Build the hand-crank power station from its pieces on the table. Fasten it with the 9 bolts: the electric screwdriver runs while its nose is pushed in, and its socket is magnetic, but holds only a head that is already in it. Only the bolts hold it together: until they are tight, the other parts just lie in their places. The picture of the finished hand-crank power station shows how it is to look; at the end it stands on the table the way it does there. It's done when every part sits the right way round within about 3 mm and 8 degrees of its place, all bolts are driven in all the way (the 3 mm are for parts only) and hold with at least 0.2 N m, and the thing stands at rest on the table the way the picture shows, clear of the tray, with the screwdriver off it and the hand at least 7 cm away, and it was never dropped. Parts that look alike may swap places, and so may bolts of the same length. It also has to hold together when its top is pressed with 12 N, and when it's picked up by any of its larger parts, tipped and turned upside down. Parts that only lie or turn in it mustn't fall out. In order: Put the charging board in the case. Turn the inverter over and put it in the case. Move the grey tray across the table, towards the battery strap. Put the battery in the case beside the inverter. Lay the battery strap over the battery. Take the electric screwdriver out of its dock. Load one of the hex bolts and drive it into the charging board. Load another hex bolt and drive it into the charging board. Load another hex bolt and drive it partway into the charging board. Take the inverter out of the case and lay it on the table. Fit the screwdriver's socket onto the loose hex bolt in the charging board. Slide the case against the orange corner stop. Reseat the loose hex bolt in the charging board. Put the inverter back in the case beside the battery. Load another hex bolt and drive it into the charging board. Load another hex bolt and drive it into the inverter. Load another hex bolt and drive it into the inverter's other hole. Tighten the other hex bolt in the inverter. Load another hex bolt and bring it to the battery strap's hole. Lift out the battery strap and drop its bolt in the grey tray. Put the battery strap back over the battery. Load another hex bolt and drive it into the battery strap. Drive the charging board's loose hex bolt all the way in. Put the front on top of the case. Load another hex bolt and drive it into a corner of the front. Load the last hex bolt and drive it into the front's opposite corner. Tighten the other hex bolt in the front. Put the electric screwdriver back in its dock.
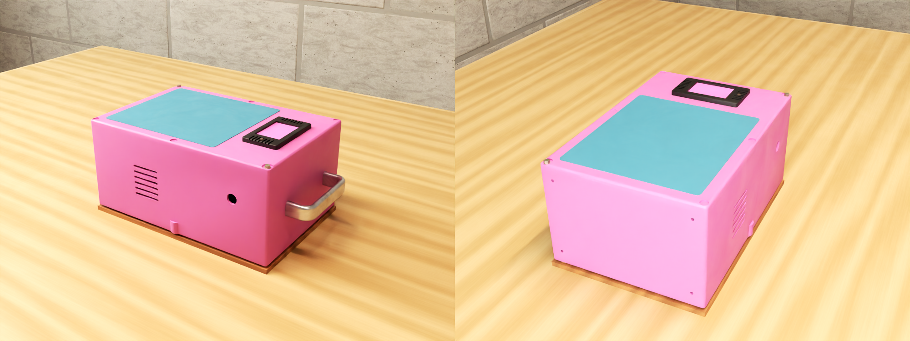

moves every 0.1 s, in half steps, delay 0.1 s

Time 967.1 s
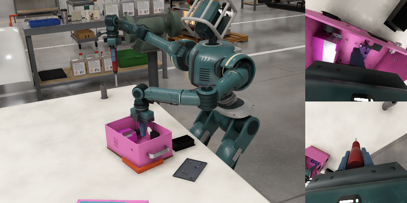C522 R439626728498600500505500600034e477601786 L480687614500600501572501430000e549632585

hold
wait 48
L500506500
L500512500
L502522500
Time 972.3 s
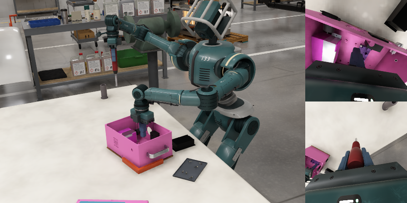C522 R439626728498600500505500600034e477601786 L479688614500600501572501431000e549632585

L502530500500498500500
L500534500
L500532500
L500528500
